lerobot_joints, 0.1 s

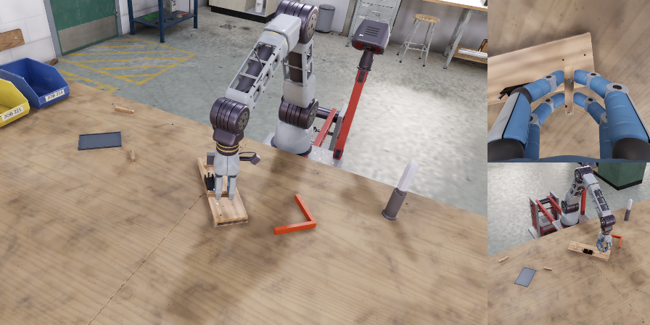R joints 5 23 98 0 59 -34, 864 -49 85, 0 0 -100, 87 49 0, 9, tips 18 -11 147, 18 13 146, -18 13 146, -18 -12 146. Torso joints 200. Base. Camera 1562 266 764, -75 -28 -59, -42 91 9
{"j1.pos": 5.2, "j2.pos": 23.1, "j3.pos": 97.9, "j4.pos": 0.2, "j5.pos": 58.9, "j6.pos": -34.4, "grip.pos": 7, "thumb_x.pos": 18.4, "thumb_y.pos": -11.4, "thumb_z.pos": 146.7, "index_x.pos": 18.4, "index_y.pos": 13.2, "index_z.pos": 146.2, "middle_x.pos": -18.4, "middle_y.pos": 12.6, "middle_z.pos": 146.1, "ring_x.pos": -18.4, "ring_y.pos": -12.2, "ring_z.pos": 146.3, "t1.pos": 200.4, "forward.pos": 0.0, "left.pos": 0.0, "turn_left.pos": 0.0}

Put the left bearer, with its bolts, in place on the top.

{"j1.pos": 2.7, "j2.pos": 24.6, "j3.pos": 96.2, "j4.pos": 0.2, "j5.pos": 59.1, "j6.pos": -39.0, "grip.pos": 0, "thumb_x.pos": 18.4, "thumb_y.pos": -5.3, "thumb_z.pos": 143.6, "index_x.pos": 18.4, "index_y.pos": 3.7, "index_z.pos": 143.3, "middle_x.pos": -18.4, "middle_y.pos": 5.4, "middle_z.pos": 143.2, "ring_x.pos": -18.4, "ring_y.pos": -4.2, "ring_z.pos": 143.3, "t1.pos": 200.4, "forward.pos": 0.0, "left.pos": -0.1, "turn_left.pos": 0.0}
